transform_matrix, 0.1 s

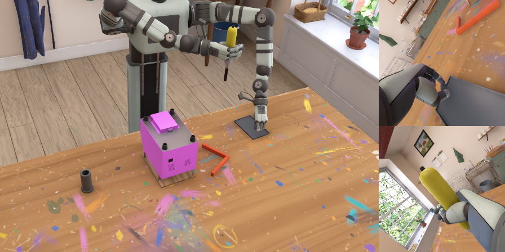R 555 152 481, 2 100 3, 100 -2 0, 0, tips 12 48 97, 17 38 103, 4 32 100, -10 37 101. L 537 311 27, 10 -3 -99, -95 30 -11, 0, tips 15 -34 90, 16 -45 91, 6 -38 53, -8 -36 47. Base. Camera 1753 -579 1218, -71 32 -63, 37 93 7
right matrix: -0.002 1.000 0.015 0.555 -0.031 -0.015 0.999 0.152 1.000 0.002 0.031 0.481; gripper: 0.000; thumb: 0.012 0.048 0.097; index: 0.017 0.038 0.103; middle: 0.004 0.032 0.100; ring: -0.010 0.037 0.101
left matrix: -0.301 -0.948 0.105 0.537 -0.954 0.299 -0.035 0.311 0.002 -0.111 -0.994 0.027; gripper: 0.000; thumb: 0.015 -0.034 0.090; index: 0.016 -0.045 0.091; middle: 0.006 -0.038 0.053; ring: -0.008 -0.036 0.047
base: 0.000 0.000 0.000

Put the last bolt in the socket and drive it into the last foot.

right matrix: -0.003 1.000 0.015 0.554 -0.026 -0.015 1.000 0.152 1.000 0.002 0.026 0.482; thumb: 0.019 0.062 0.088; index: 0.016 0.022 0.095; middle: 0.005 0.032 0.100; ring: -0.010 0.036 0.100
left matrix: -0.407 -0.908 0.099 0.533 -0.913 0.404 -0.047 0.312 0.003 -0.110 -0.994 0.026; thumb: 0.015 -0.039 0.087; index: 0.016 -0.040 0.088
